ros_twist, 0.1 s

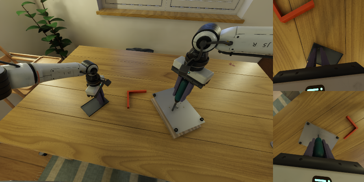R 467 -179 958, 0 0 -100, 77 64 0, 31. L 551 234 777, 0 0 -100, -98 18 0, 16. Base. Camera 148 3 1358, 65 2 -76, 4 -100 0

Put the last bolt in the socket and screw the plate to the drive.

right_twist: {linear: {x: -0.001, y: 0.000, z: -0.018}, angular: {x: 0.00, y: 0.00, z: 0.00}}
right_gripper: {position: 0.000}
left_twist: {linear: {x: 0.000, y: 0.000, z: 0.000}, angular: {x: 0.00, y: 0.00, z: 0.00}}
left_gripper: {position: 0.009}
cmd_vel: {linear: {x: 0.000, y: 0.000}, angular: {z: 0.00}}
